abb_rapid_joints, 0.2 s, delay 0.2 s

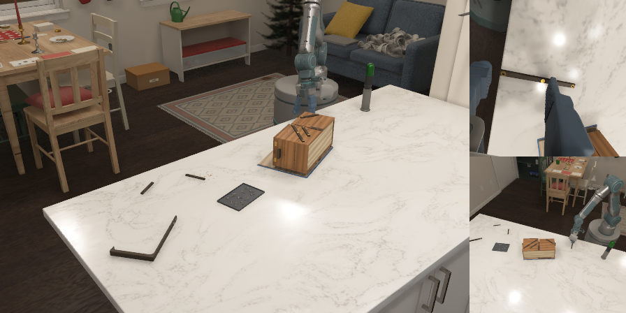R joints 83 19 130 25 26 12, 129 -420 791, 20 -10 -97, 87 -44 22, 85. Torso joints 34. Base. Camera 555 -2456 1674, -33 82 -47, 93 36 -1
MoveAbsJ [83.1,18.5,130.0,25.1,25.9,11.8], vmax, fine, tool0;
g_MoveTo 85.2;
Set_torso [34.2];
Set_base [0.0,0.0,0.0];

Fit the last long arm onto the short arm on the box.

MoveAbsJ [83.1,19.6,130.3,26.3,24.7,10.6], vmax, fine, tool0;
